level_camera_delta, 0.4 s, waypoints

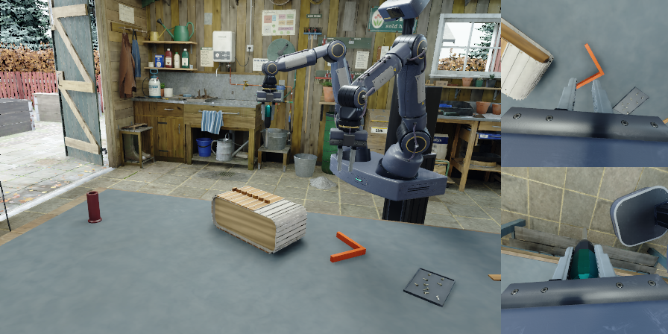R 88 230 1658, -1 100 0, 100 1 9, 31. L 314 303 1089, 0 100 0, 98 0 -18, 24. Base. Camera 567, 1 28 96, 100 -3 0

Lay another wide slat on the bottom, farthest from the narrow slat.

R500499500500500500469 L567514438500487500510
